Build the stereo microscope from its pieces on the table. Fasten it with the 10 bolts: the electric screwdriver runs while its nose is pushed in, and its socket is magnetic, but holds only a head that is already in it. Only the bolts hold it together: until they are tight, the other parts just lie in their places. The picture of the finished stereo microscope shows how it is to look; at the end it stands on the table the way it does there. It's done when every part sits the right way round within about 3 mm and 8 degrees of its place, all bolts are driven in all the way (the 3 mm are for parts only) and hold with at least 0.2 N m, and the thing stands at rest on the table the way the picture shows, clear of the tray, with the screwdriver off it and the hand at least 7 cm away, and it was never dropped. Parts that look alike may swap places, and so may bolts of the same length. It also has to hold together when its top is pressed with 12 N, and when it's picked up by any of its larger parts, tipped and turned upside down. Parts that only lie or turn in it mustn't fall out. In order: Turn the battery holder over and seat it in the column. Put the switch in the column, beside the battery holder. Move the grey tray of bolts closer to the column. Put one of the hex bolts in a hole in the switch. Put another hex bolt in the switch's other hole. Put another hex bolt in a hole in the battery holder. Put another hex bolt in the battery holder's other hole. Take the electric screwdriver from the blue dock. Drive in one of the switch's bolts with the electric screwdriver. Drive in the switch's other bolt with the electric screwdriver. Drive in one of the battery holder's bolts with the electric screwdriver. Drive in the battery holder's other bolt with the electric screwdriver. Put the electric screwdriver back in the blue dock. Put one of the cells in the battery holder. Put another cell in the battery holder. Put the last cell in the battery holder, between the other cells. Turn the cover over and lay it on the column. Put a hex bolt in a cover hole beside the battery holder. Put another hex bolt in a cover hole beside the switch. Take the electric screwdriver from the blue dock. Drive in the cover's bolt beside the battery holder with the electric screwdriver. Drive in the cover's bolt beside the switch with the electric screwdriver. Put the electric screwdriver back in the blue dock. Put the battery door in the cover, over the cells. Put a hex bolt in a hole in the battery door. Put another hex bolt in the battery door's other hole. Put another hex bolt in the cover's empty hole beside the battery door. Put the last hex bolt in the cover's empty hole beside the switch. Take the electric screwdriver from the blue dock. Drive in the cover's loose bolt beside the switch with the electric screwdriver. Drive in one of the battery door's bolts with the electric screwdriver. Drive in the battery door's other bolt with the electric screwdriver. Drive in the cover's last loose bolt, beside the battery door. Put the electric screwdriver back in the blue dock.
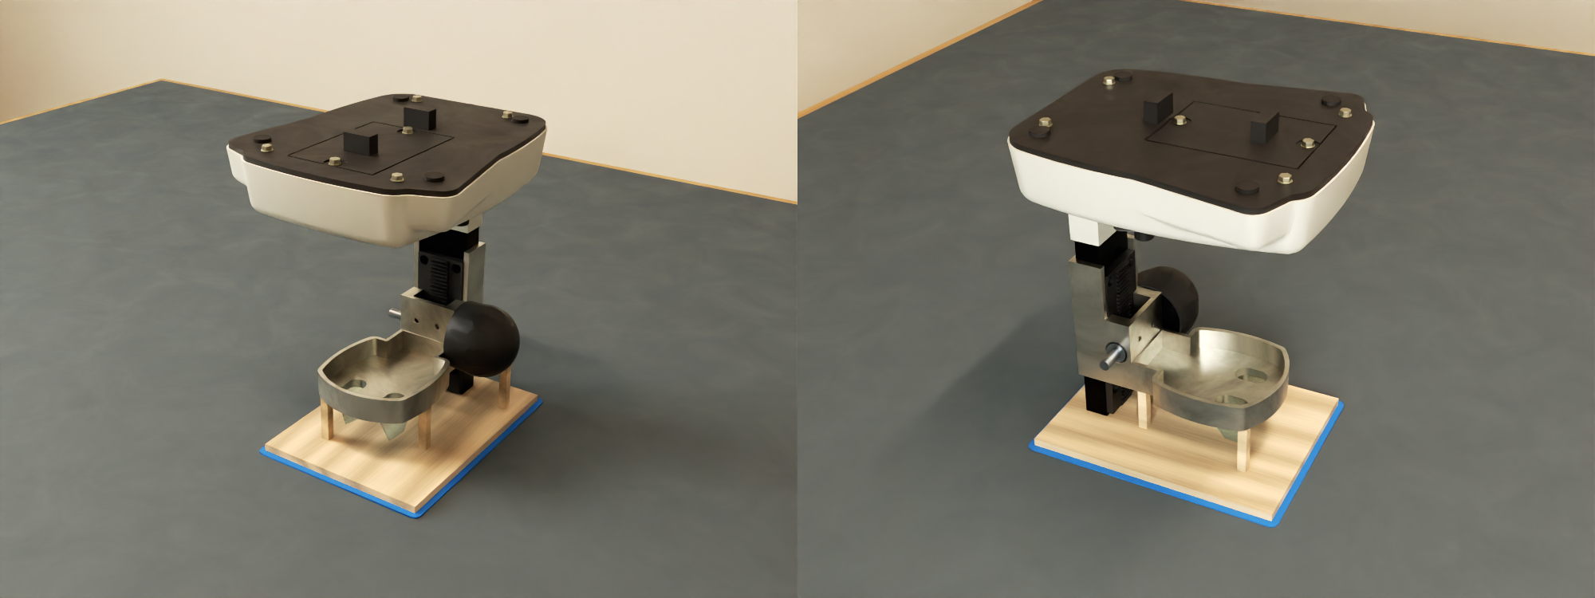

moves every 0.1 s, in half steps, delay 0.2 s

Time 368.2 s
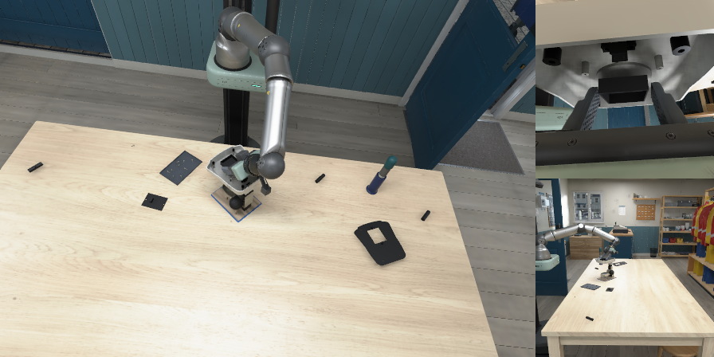C555 R489709406451571551430502429061e517637461

hold
hold
hold
hold
hold
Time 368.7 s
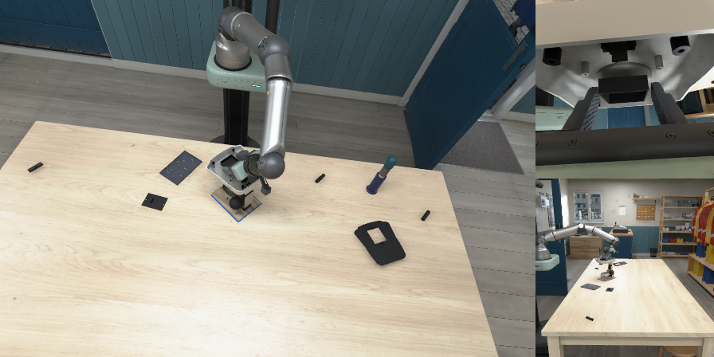C555 R489709406451571551430502429061e517637461

hold
hold
hold
hold
hold
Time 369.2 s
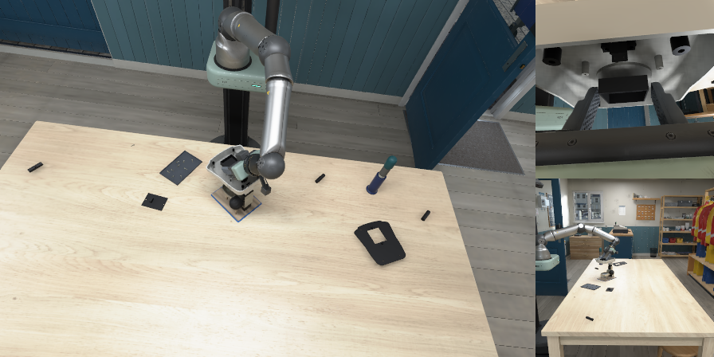C555 R489709406451571551430502429061e517637461

hold
hold
hold
hold
hold
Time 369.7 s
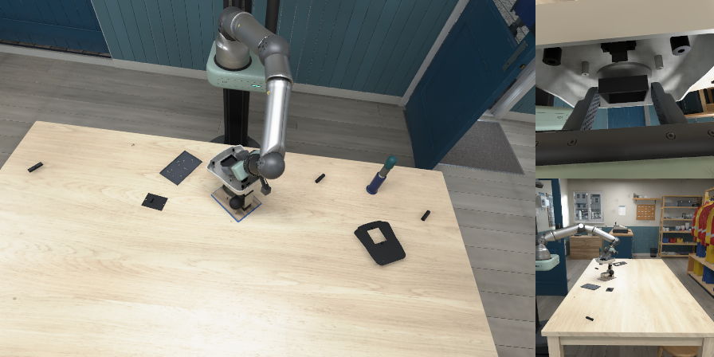C555 R489709406451571551430502429061e517637461

hold
hold
hold
hold
hold
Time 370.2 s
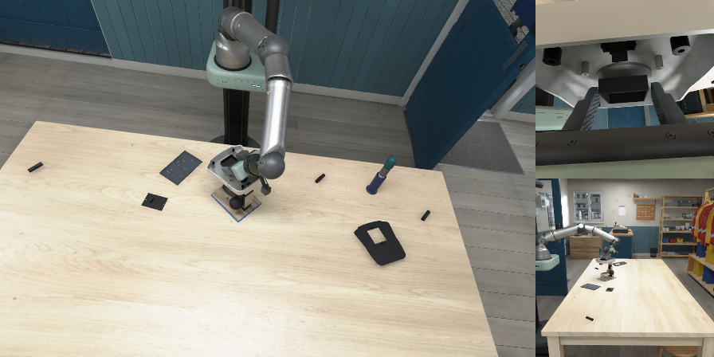C555 R489709406451571551430502429061e517637461

hold
hold
hold
hold
hold
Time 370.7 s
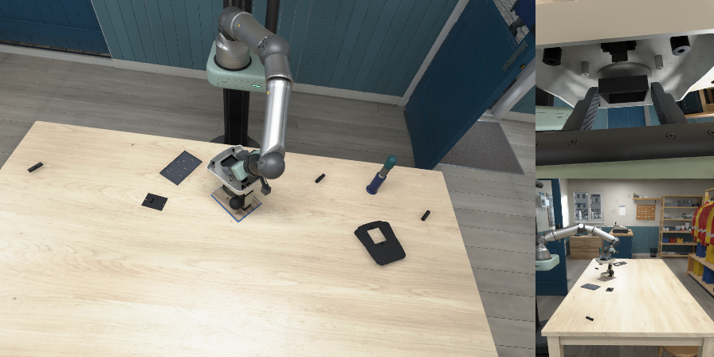C555 R489709406451571551430502429061e517637461

hold
hold
hold
hold
hold
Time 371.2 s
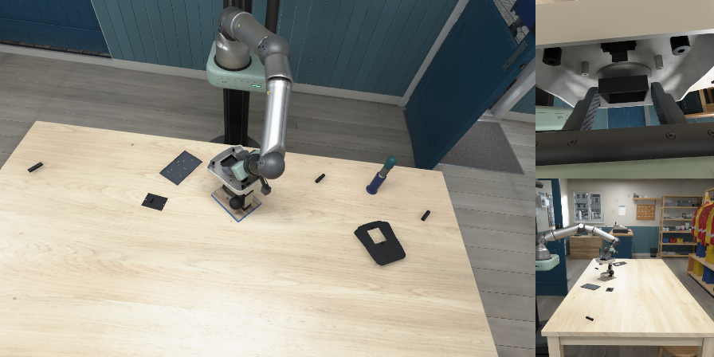C555 R489709406451571551430502429061e517637461

hold
hold
hold
hold
hold
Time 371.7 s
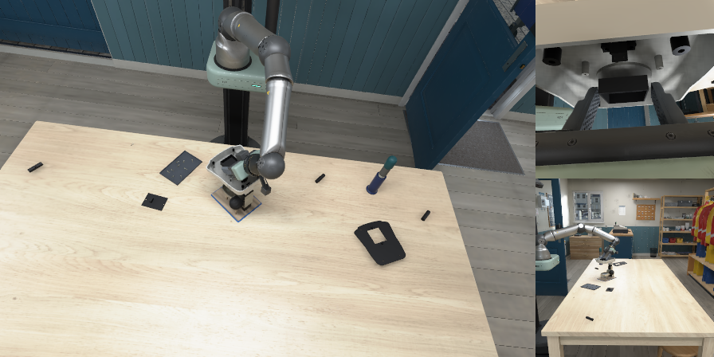C555 R489709406451571551430502429061e517637461

hold
hold
hold
hold
hold
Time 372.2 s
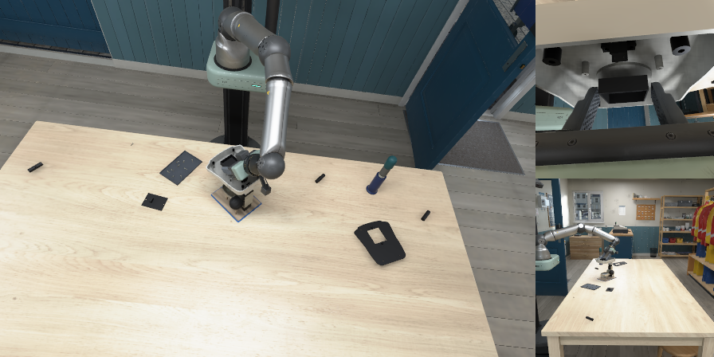C555 R489709406451571551430502429061e517637461

hold
hold
hold
hold
hold
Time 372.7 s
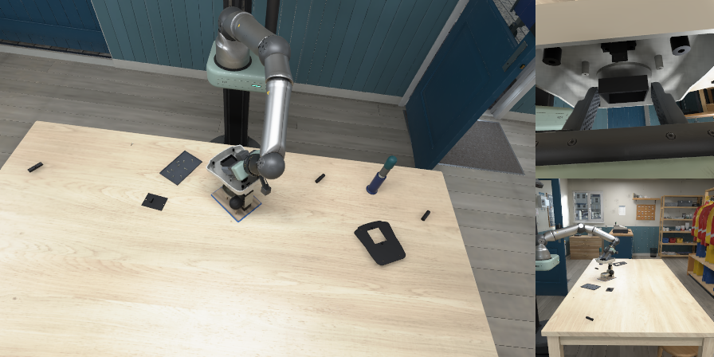C555 R489709406451571551430502429061e517637461

hold
hold
hold
hold
hold
